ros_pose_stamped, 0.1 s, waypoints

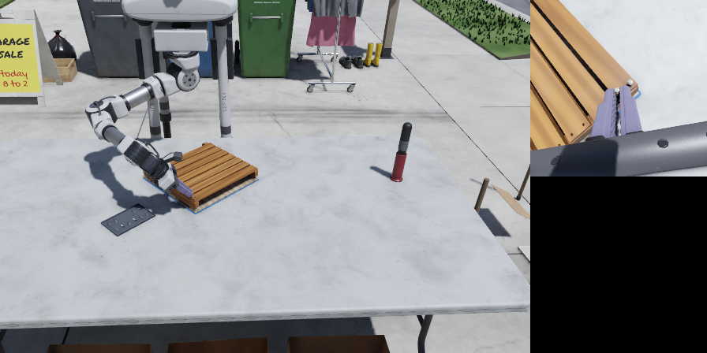R 735 43 835, -14 63 -76, 98 22 0, 6. Base. Camera 2018 202 1727, -84 6 -54, 6 100 2
pose: {position: {x: 0.7346, y: 0.0431, z: 0.8349}, orientation: {x: -0.586, y: -0.733, z: -0.215, w: 0.270}}
gripper: {position: 0.0060}
base: {forward: 0.0000, left: 0.0000, turn_left: 0.000}

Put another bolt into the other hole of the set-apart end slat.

pose: {position: {x: 0.7351, y: 0.0432, z: 0.8341}, orientation: {x: -0.586, y: -0.734, z: -0.214, w: 0.269}}
gripper: {position: 0.0000}
base: {forward: 0.0000, left: -0.0005, turn_left: 0.000}
